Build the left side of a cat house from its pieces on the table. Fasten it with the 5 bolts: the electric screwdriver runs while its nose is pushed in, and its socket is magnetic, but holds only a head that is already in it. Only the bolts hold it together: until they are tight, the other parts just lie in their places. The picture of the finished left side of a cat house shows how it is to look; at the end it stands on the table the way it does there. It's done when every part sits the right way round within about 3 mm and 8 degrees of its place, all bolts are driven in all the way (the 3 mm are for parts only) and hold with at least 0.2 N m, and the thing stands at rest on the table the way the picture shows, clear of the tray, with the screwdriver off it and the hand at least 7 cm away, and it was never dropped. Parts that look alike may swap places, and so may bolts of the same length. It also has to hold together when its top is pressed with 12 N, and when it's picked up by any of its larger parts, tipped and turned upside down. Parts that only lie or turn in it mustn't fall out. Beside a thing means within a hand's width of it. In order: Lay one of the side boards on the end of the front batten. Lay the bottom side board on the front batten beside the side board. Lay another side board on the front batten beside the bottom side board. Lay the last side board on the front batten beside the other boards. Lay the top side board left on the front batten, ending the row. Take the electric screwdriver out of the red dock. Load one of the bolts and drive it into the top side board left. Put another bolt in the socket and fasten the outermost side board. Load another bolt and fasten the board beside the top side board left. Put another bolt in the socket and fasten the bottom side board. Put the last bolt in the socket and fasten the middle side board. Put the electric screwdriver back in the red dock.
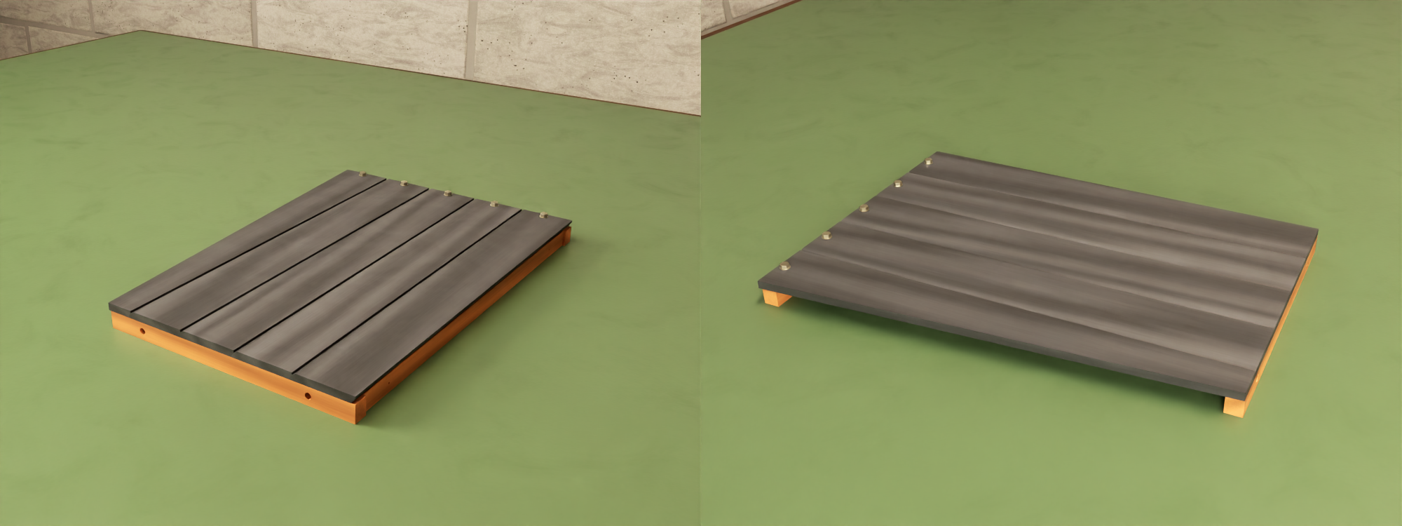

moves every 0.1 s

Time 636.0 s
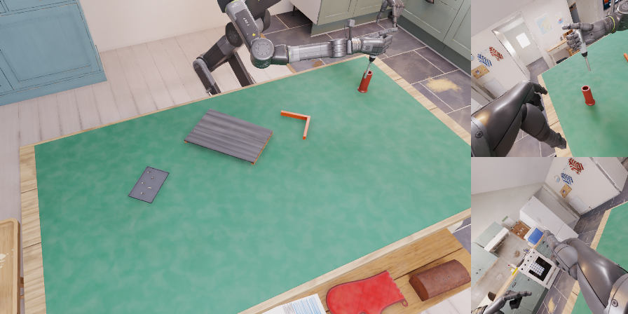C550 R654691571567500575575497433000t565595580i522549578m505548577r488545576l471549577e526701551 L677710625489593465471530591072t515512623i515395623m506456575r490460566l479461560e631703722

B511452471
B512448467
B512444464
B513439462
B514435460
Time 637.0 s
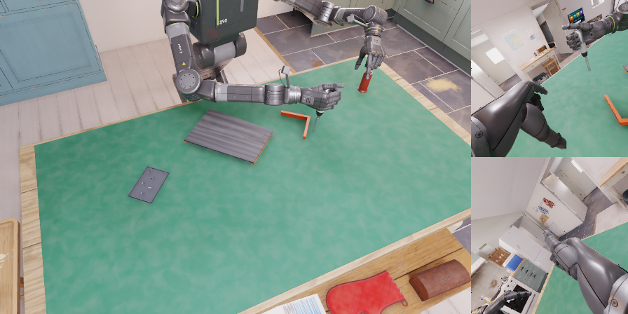C550 R585691483585500553553497415000t565595580i522549578m505548577r488545576l471549577e459701501 L622710528479593470497530595072t515512623i515395623m506456575r490460566l479461560e606703637

B516424452
B516424452
B515425454
B515426455
B515428456
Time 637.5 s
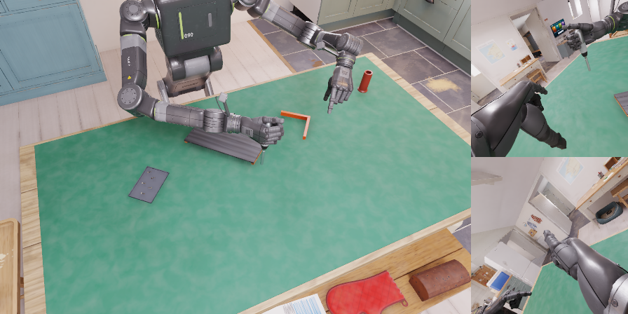C550 R534691442592500538538497408000t565595580i522549578m505548577r488545576l471549577e413700480 L579710480475593474513530594072t515512623i515395623m506456575r490460566l479461560e581703590

B515430456
B514433458
B514436460
B513441464
B512446467
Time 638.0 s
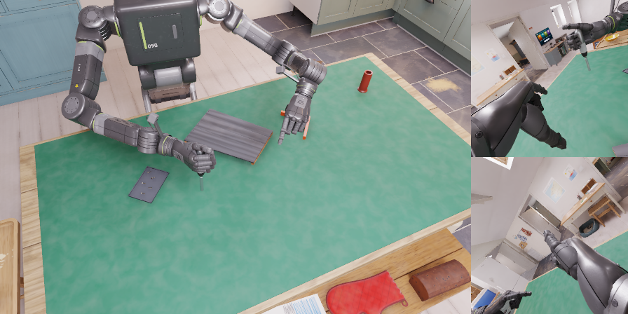C550 R485691413597499525525497403000t565595580i522549578m505548577r488545576l471549577e370700468 L535710445471593478527530592072t515512623i515395623m506456575r490460566l479461560e552703553

B511450469
B510455472
B509461475
B507467480
B506473483
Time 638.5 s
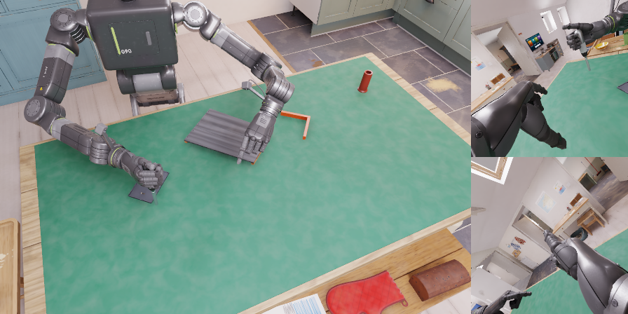C550 R452691399599499516516497401000t565595580i522549578m505548577r488545576l471549577e341700464 L505710426469593480535530589072t515512623i515395623m506456575r490460566l479461560e530703531

B505480487
B504486491
B502492496
hold
Rl500499499
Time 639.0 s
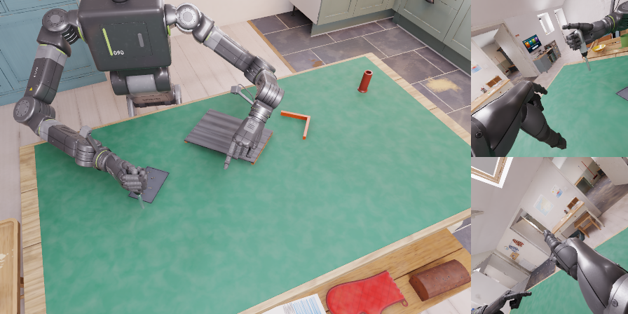C550 R444691396599500514514497401000t565595580i522549578m505548577r488545576l471549577e332700463 L497710422469593481537530588072t515512623i515395623m506456575r490460566l479461560e523703524

hold
hold
hold
hold
R498498501500500501500
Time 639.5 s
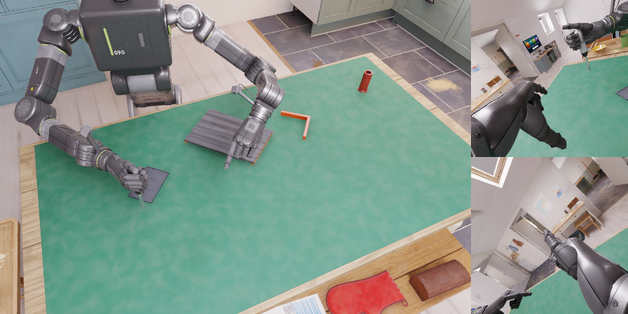C550 R445691396599500514513497401000t565595580i522549578m505548577r488545576l471548577e332701464 L498710422469593481537530588072t515512623i515395623m506456575r490460566l479461560e523703524

R499498501
hold
Rm500500497
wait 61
R498498501 L498499501t500493502i500507502
R491498502 L492501501t500490502i500511502
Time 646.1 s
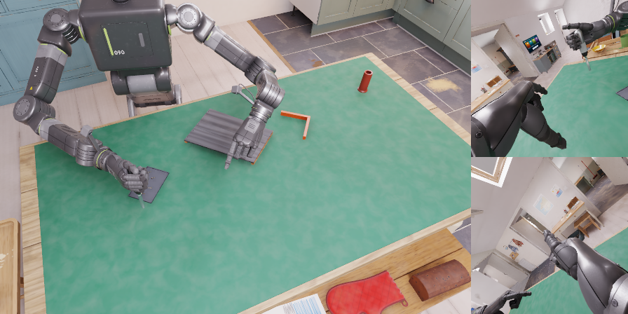C550 R445691396599500514514497401000t565595580i522549578m505548577r488545576l471548577e332700463 L498710422469593481536530588070t515511623i515396624m506456575r490460566l479461560e523703524

R483499504500501500500 L484504501501501499500t500489501i500512501
R468499505500502500500 L470510500502503498500t500489499i500513494
R457498507499503500500 L459514500503504498500t500490494i500512488
R449499508499503500500 L449518501504505498500t500489488i501513483
R447501510499503500500 L444520503504505497500t501489484i500504492
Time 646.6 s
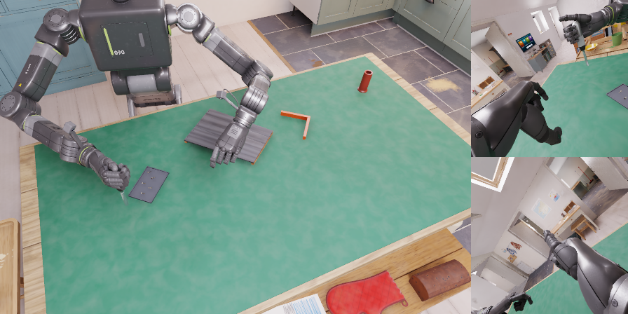C550 R429691399600500510510497401000t565595580i522549578m505548577r488545576l471548577e317699467 L482716422470594486542526587039t515492619i516419613m506456575r490460566l479461560e520706521

R448501511500503500500 L444520503504505497500t500495491i500503494
R448500511499503499500 L445519502504504498500t500497495i500499500
R449500511499502499500 L447517501504504498500t499496500i500504498m500500499r500500499l500500499
R448502511499502500500 L448518501504505497500t500490499i501509498m500500497r500500497l500500497
R448501509499503500500e473512533 L448519500504505497500t501485497i502515495
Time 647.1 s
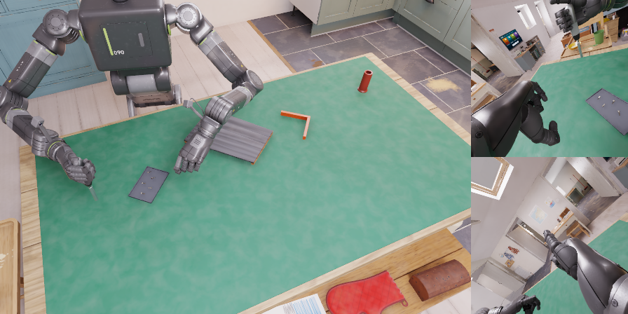C550 R403692403600499504504496400000t565595580i522549578m505547577r488545576l471548577e299705482 L455727424474597495550517585026t515482609i516425608m506456574r490460565l479461558e510712513

R448501507500503499500 L448520500504505498500t502484493i503515493m500500497r500500497l501500497
R450500508500503499500 L448520500504505498500t502487493i502511495m500500497r500500497l501499498
R450500509499503499500e480507532 L449520501504505497500t501490495i501508498m500500497r500500497l501499498
R451500511499502500500 L451524501504505497500t501493498i501507500m500500497r500500497l500500498
R454501510499502500500 L455530501504505497500t501494499i501507500m500500497r500499497l500500498
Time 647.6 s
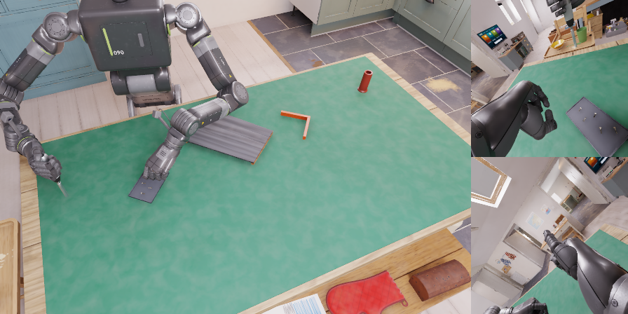C550 R377693407600498498498495400000t565595580i522549578m505547577r488545576l471548577e288709499 L429738424479598505558508581000t518462602i519443602m506457568r490460560l479460554e496717503

R464500508500502500500 L462537500504506498500t501494499i501507499m500500497l500500498
R476500506 L471542501504505498500t501494498i501507499m500500497r500499497l500499498
R489499503 L483541501503504498500t499508504i498493505m500502505r500501507l500501506
L492537501502503498500t499508504m500501505
R501498501499500500500 L499529500501502499500m500500504
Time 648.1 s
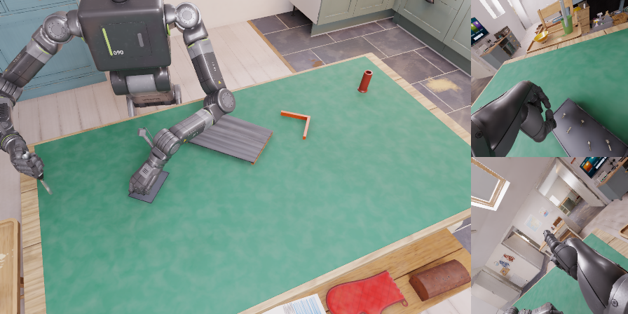C550 R365694409600497496496495400000t565595580i522549578m505547577r488545576l471548577e285709506 L416758424484598513564500576000t518464605i519442607m506458570r490460563l479461557e485722500

L501522501m500500502
L501513501m500500502r500500501l500500501
L500508502500500500500m500500502
Lm500499502
hold
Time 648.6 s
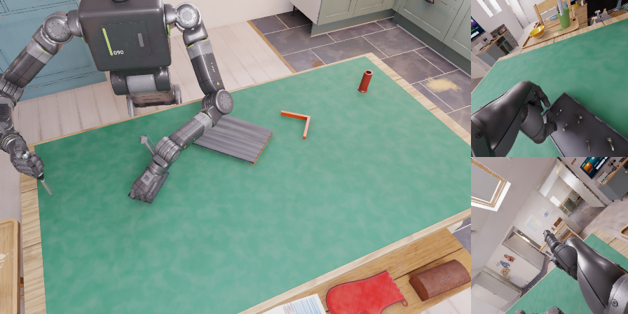C550 R365694409600497496496495400000t565595580i522549578m505547577r488545576l471548577e285710506 L415765425484598514565499576003t517467606i518439608m506458572r490460566l479461560e483723501

hold
Lm500499501
Lm500499501
L501499501
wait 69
L500499502
L498500504
L497502506
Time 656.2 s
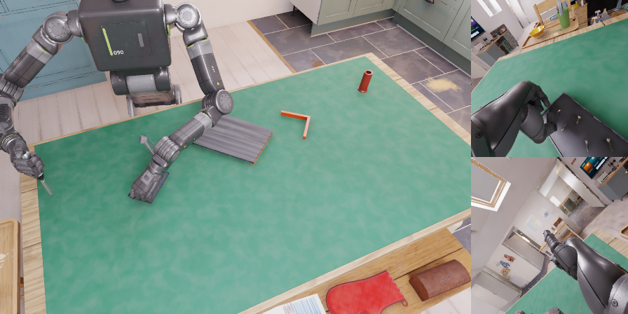C550 R365694409600497496496495400000t565595580i522549578m505547577r488545576l471548577e285710506 L415765425484598514565499576004t517467606i518439608m506456574r490460566l479461560e483724502

L495504507
L495506507
L496507506
L499507504
L500507502
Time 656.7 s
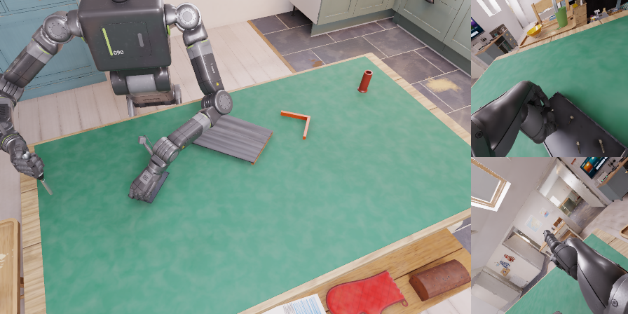C550 R365694409600497496496495400000t565595580i522549578m505547577r488545576l471548577e285710506 L413769428484598514565500576004t517467606i518439608m506456574r490460566l479461560e482725504

L501505502
L501502504
L501500505499503500500
L501499505499510500500
L501499505500515500500
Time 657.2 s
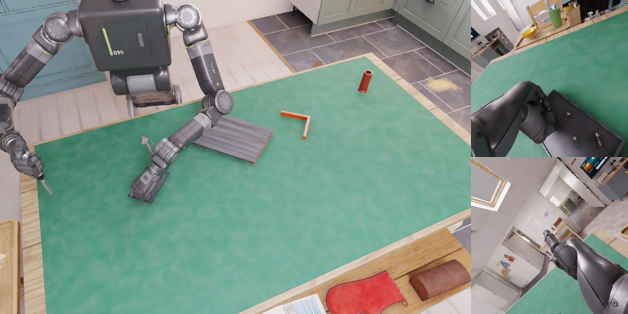C550 R365694410600497496496495400000t565595580i522549578m505547577r488545576l471548577e285710506 L413770429486598515571500570004t517467606i518439608m506456574r490460566l479461560e483726504

L502499505500518500500
L503499505500519501500
L504498503500519501500
L505499503500519500500
L504499503500519500500
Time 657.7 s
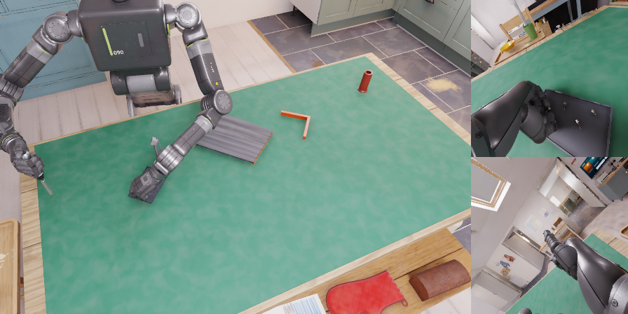C550 R365694409600497496496495400000t565595580i522549578m505547577r488545576l471548577e285710506 L415771432491598519590500543004t517467606i518439608m506456574r490460566l479461560e482722499

L504499503500519500500
L504498503500519500500
L505499502500518500500
L505499501500519500500
L505498500501516500500
